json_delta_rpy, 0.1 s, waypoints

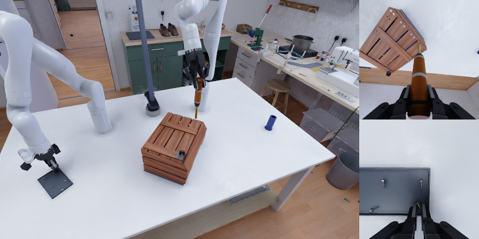R 300 -567 28, 0 0 -100, -86 -52 0, 8. L 338 152 384, 48 6 -88, -14 99 0, 31. Camera 1016 -216 807, -71 29 -64, 36 93 3

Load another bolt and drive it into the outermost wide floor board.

{"right": {"position": {"x": -0.4, "y": 0.2, "z": 0.4}, "grip": 0.11}, "left": {"position": {"x": -0.5, "y": 0.5, "z": -1.7}, "rotation": {"roll": 0.2, "pitch": 0.4, "yaw": 0.0}, "grip": 0.01}}
